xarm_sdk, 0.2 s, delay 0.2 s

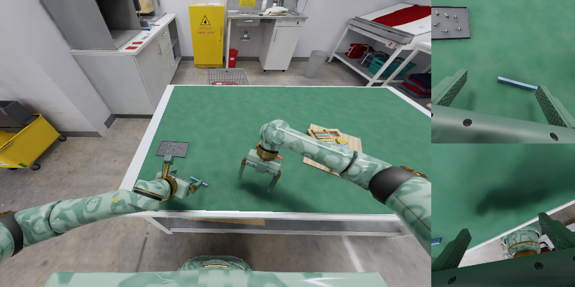R 399 -149 61, -39 20 -90, -44 -90 -1, 107. L 418 112 65, 62 -28 -74, -41 -91 0, 108. Base. Head 0 50. Camera 156 0 579, 65 0 -76, 0 -100 0
right.set_servo_cartesian([398.9, -149.0, 60.9, -179.6, 26.0, -25.6])
right.set_gripper_position(823)
left.set_servo_cartesian([418.4, 112.4, 65.3, -179.9, -42.7, -24.0])
left.set_gripper_position(834)
base.move(0.0, 0.0, 0.0)
head.move(0.0, 49.7)

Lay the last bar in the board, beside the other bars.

right.set_servo_cartesian([401.8, -246.9, 47.5, -180.0, 26.2, -25.7])
left.set_servo_cartesian([403.1, 83.0, 52.9, -180.0, -45.5, -27.3])
left.set_gripper_position(822)
